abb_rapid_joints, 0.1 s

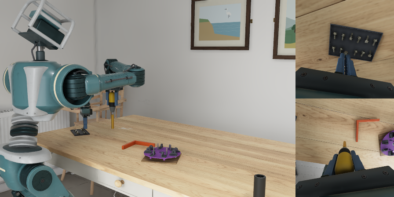R joints 94 10 -83 83 -87 98 50, 458 19 242, 0 0 -100, 41 -91 0, 36. L joints 68 48 -77 64 80 -81 -13, 543 379 41, -2 -3 -100, 47 88 -3, 4. Torso joints 370. Base. Camera -783 -1405 543, 72 68 -14, 68 -73 0
T_ROB_R: MoveAbsJ [94.0,9.7,-83.3,83.4,-86.8,97.8,50.1], vmax, fine, tool0;
T_ROB_R: g_MoveTo 36.1;
T_ROB_L: MoveAbsJ [67.6,47.8,-77.0,64.2,79.9,-80.6,-12.8], vmax, fine, tool0;
T_ROB_L: g_MoveTo 3.9;
Set_torso [369.6];
Set_base [0.0,0.0,0.0];

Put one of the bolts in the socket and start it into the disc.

T_ROB_R: MoveAbsJ [94.1,9.6,-83.2,83.3,-86.8,98.0,50.1], vmax, fine, tool0;
T_ROB_R: g_MoveTo 0.0;
T_ROB_L: MoveAbsJ [66.6,45.6,-73.7,63.1,85.9,-84.2,-2.8], vmax, fine, tool0;
T_ROB_L: g_MoveTo 0.2;
Set_base [0.0,-0.1,0.0];
